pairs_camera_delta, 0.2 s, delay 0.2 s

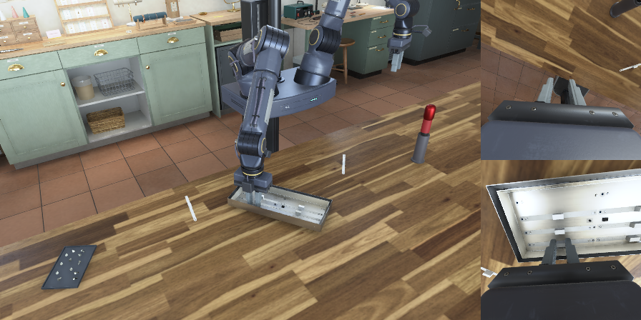R 44 141 1125, 6 85 53, 89 20 -42, 17. L 634 -379 1425, 5 85 53, -65 43 -63, 30. Base. Camera 742, -6 -85 -53

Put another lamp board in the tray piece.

R: position x=+0 y=+2 z=+3 rotation rx=+0.2 ry=+0.2 rz=-0.4 grip=+13 | L: position x=+0 y=+0 z=+0 rotation rx=+0.0 ry=+0.0 rz=+0.1
